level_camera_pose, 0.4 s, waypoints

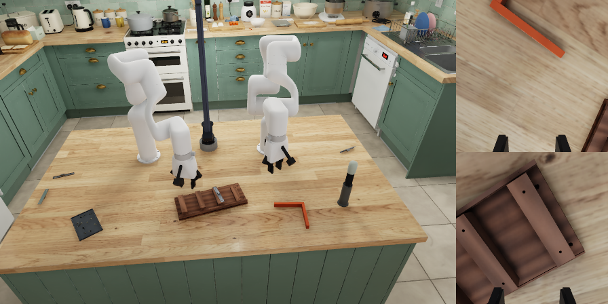R -206 914 1015, 0 100 0, -97 0 25, 44. L 178 862 1052, 0 100 -1, -83 0 -56, 37. Camera 1028, -2 60 80, 100 3 0
R449729504500600500403500525044 L545716513500600499417500444037

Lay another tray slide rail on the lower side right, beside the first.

R406728501500600500424500564044
